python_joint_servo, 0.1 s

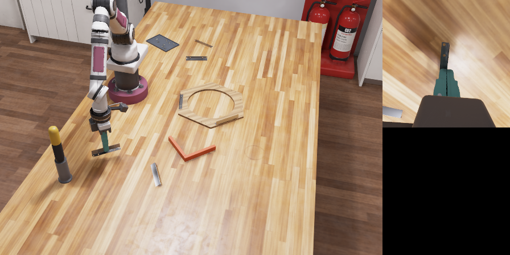R joints 80 38 107 -11 40 51, 64 -388 51, -1 -1 -100, -62 78 0, 0. Camera 603 -1361 1107, -17 73 -66, 97 25 2
arm.servo_j([1.403, 0.665, 1.873, -0.186, 0.692, 0.898])
arm.gripper.move(0.000)

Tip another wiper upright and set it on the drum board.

arm.servo_j([1.295, 0.585, 2.000, -0.161, 0.645, 0.733])
